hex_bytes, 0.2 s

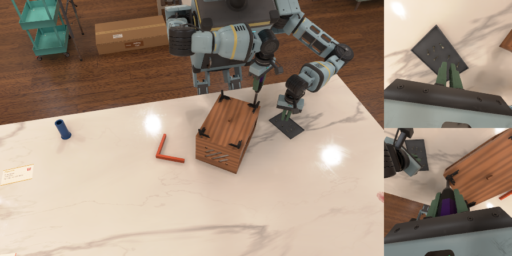R 271 802 913, 1 100 0, -70 1 -72, 29. L 441 1026 932, 0 100 0, -96 0 29, 8. Base. Camera 1082, -1 76 65, 100 1 0

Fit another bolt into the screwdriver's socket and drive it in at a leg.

8007FA808800800800FF58028048588008017E3EAA800800800
